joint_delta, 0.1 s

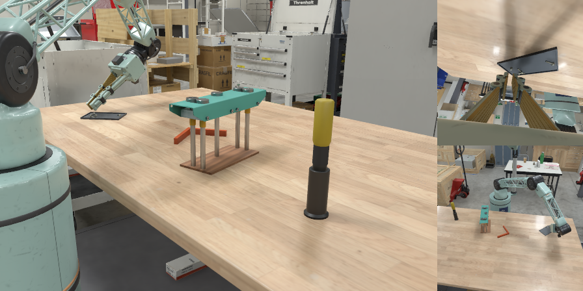R joints -12 64 65 27 97 26, 758 310 48, -73 30 -61, -38 -93 0, 12. Torso joints 6. Base. Camera -567 -690 371, 90 33 -30, 35 -94 0

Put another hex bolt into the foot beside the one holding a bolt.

R498504493495505496499
